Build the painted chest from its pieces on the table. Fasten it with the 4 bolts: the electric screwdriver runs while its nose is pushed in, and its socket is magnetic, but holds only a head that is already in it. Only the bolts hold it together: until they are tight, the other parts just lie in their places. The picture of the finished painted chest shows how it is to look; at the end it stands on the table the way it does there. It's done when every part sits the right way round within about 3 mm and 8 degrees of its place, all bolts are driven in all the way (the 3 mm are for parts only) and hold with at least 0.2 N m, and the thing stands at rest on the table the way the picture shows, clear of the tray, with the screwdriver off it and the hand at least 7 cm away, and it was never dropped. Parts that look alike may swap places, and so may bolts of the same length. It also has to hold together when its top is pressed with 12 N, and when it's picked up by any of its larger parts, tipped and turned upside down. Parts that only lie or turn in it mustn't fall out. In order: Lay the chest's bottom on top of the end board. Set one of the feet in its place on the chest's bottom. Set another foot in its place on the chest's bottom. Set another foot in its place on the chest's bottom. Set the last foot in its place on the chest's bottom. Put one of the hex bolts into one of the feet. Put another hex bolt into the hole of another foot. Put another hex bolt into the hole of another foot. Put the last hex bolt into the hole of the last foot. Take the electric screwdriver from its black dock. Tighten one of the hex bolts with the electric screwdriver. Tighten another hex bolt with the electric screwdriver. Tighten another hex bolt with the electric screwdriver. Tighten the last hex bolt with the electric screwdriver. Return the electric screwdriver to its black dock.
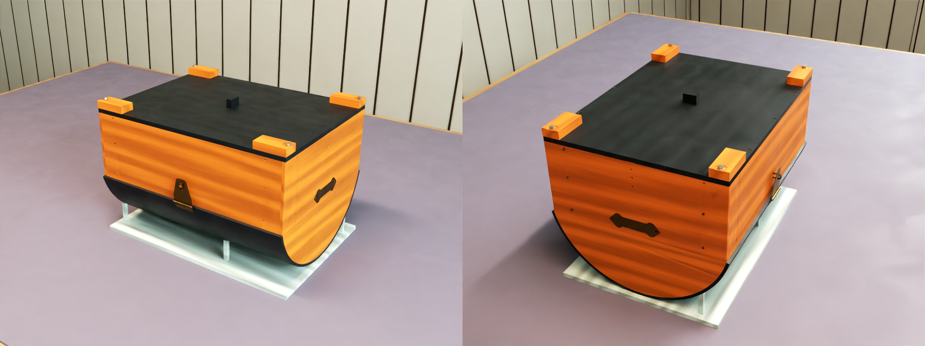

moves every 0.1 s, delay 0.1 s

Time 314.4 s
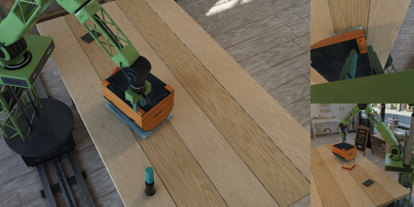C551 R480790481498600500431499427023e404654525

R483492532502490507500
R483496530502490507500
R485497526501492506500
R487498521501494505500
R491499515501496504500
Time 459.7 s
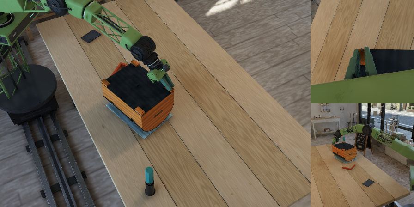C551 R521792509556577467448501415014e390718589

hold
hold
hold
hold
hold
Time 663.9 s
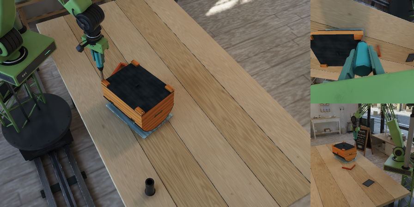C551 R434762525500600500414500552032e355622563

R500504500
hold
R501504499
R501504499
hold
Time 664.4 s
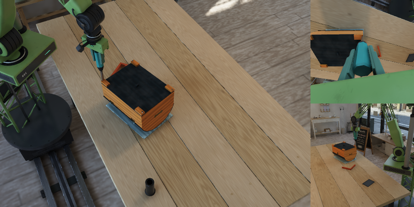C551 R434762525500600500414500552032e355622563

hold
hold
hold
R500504500
hold
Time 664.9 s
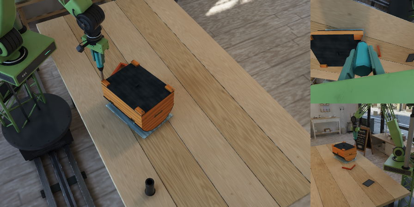C551 R434762525499600500414499552032e356623563

R501504499
R501504499
hold
hold
hold
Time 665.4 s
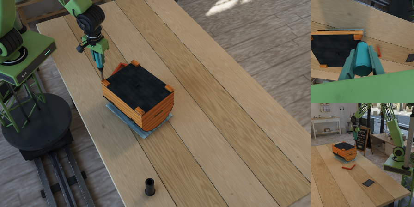C551 R434762525499600500414499552032e356623563

hold
R500504500
hold
R501504499
R501504499
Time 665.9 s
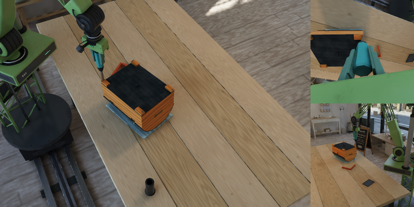C551 R434762525500600500414500551032e356623563

hold
hold
hold
R501505499
hold
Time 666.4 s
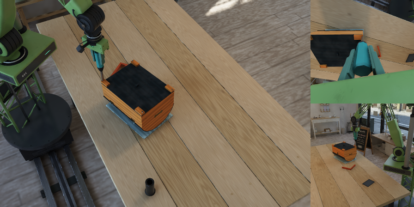C551 R434763525499600500414499552032e356623563

hold
hold
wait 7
R501502500
R501497499
R503488497
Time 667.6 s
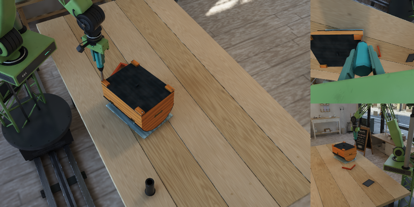C551 R434762525499600500414499552032e356623563

R506478494
R514470486
R524470477
R533478469
R535485466
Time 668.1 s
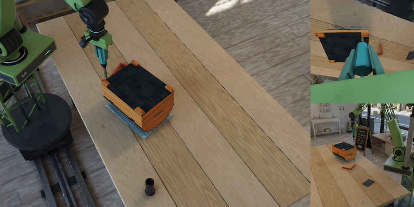C551 R441750518499600500414500552032e355622562

R536490464
R538493463
R539496462
R538499461
R538503460
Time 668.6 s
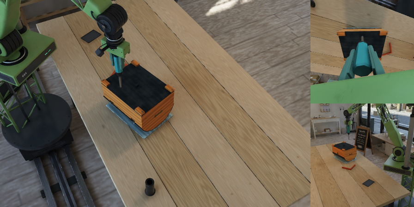C551 R461746498499600500415499552032e369631551

R538505461
R535509464
R529513469
R522517477
R513519486
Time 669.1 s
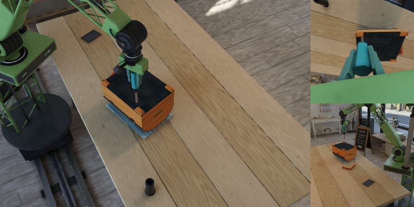C551 R479751479499600500415499552032e386645537

R506517493
R501512498
R500506500
hold
hold
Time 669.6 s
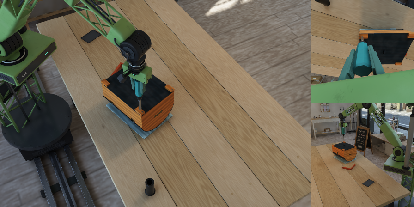C551 R482758477499600499415500552032e391650533

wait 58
R500499499
R502499498
R503499497
R504500497
R504500497
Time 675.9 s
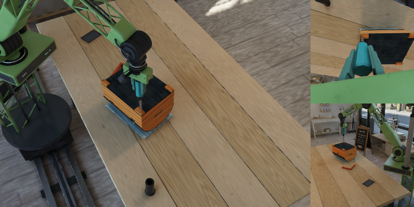C551 R482758476499600500415500552032e392651533

R504500497
R503500498
R501501499
hold
R500500500
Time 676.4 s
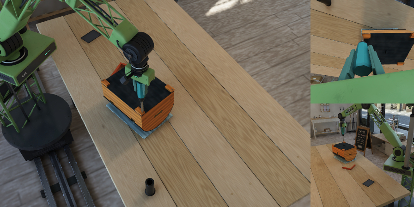C551 R484758475499600500415500552032e393652532

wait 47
R499499500
hold
hold
hold
hold
hold
hold
hold
hold
hold
hold
hold
hold
hold
hold
hold
hold
hold
hold
hold
hold
hold
hold
hold
hold
hold
hold
hold
hold
hold
hold
hold
hold
hold
hold
hold
hold
hold
hold
hold
hold
hold
hold
hold
hold
hold
hold
R500500500
R500502500
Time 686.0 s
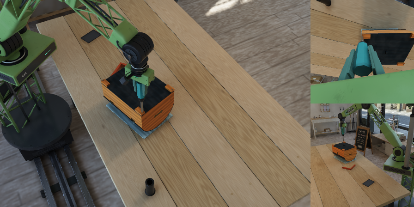C551 R484759475499600499415500552032e393652532

R500504500
R500503500
R501503500
R501503500
R500504500
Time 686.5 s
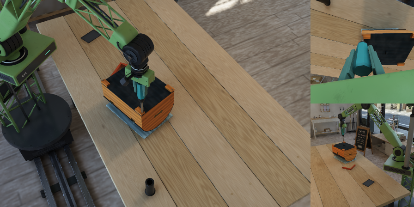C551 R484760475499600500415499552032e393653531

R500503500
hold
hold
hold
R501500500
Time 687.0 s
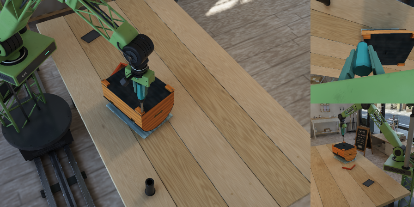C551 R484760475499600500415499552032e394653531

R501499500
hold
hold
hold
hold
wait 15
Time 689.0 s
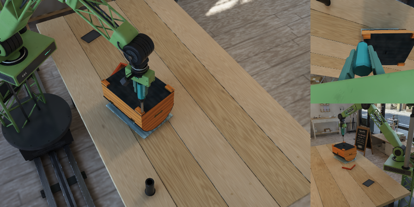C551 R484760475499600500415499552032e394653531

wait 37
R500501500
R500503500
R500504500
hold
R501503500
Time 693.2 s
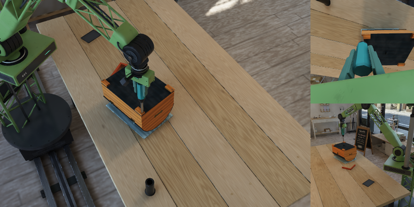C551 R484760475499600500415499552032e394653531

hold
R501504500
hold
R500504500
hold
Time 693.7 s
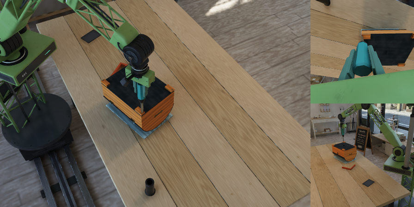C551 R484761475499600499415499552032e394653531

hold
R501504500
hold
R501504500
hold
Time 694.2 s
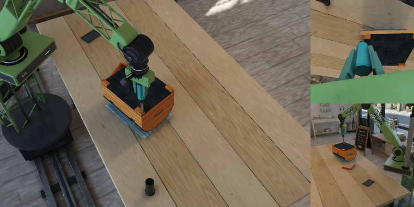C551 R484761475499600499415499552032e394653531

R501505500
hold
hold
hold
hold
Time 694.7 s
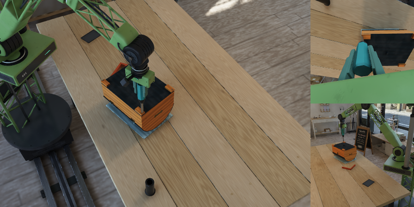C551 R484761475499600499415499552032e394653531

R501505500
hold
hold
hold
hold
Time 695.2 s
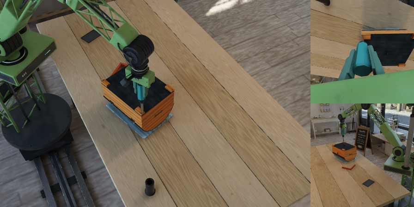C551 R484762475499600499415499552032e394653531

R501505500
hold
hold
R501505500
hold
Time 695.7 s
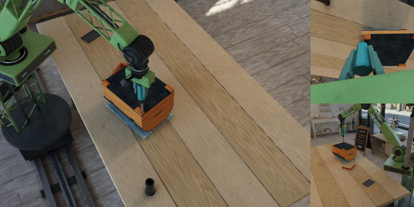C551 R484762475499600499415499552032e394653531

hold
R501505500
hold
hold
R501505500
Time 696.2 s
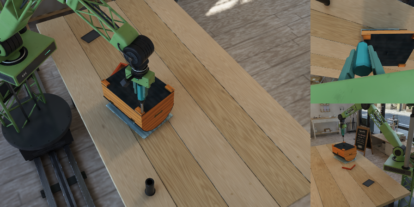C551 R484762475499600499415499552032e394653531

hold
hold
R501505500
hold
hold
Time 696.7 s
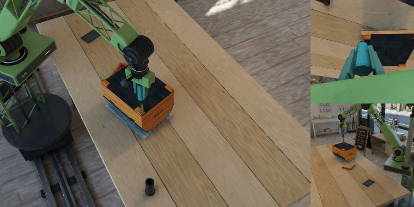C551 R484762475499600499415499552032e394653531

R501505500
hold
R501505500
hold
R501505500
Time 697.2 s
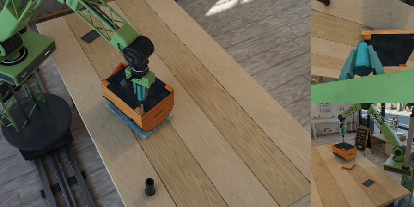C551 R484762475499600499415499552032e394653531

hold
R501505500
hold
R501506500
hold
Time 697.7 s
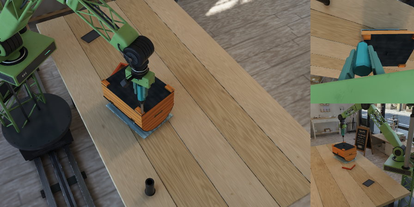C551 R484762475499600499414499552032e394654531

R500505500
hold
hold
R501505500
hold
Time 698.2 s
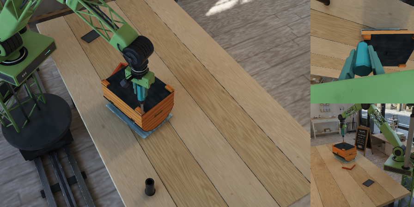C551 R484763475499600499415500552032e394653531

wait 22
R501503500
R501499500
R501491497
R502482492
R503477479500502499500
